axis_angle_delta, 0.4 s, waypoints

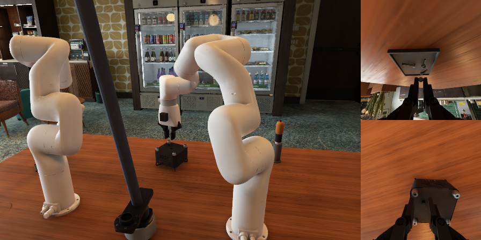R 476 20 136, 0 0 -100, -30 -95 0, 26. L 318 581 59, -48 39 -79, -67 -74 4, 8. Camera -569 -264 582, 92 20 -33, 21 -98 -2

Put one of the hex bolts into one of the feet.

right position: -9.9 -7.9 5.0; rotation: -0.92 0.19 0.34 0.1
left position: 3.9 -13.8 2.9; rotation: -0.92 0.07 -0.37 24.9; gripper: 0.0
